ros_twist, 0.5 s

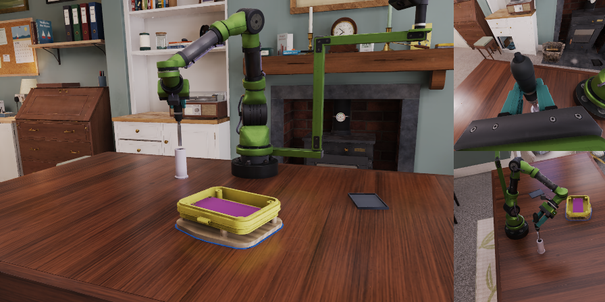R 137 -226 260, -79 -35 -50, -41 91 0, 30. Camera 1210 401 343, -90 -38 -20, -38 92 -2

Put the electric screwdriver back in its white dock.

twist: {linear: {x: 0.003, y: 0.002, z: -0.094}, angular: {x: 0.00, y: 0.00, z: 0.00}}
gripper: {position: 0.000}
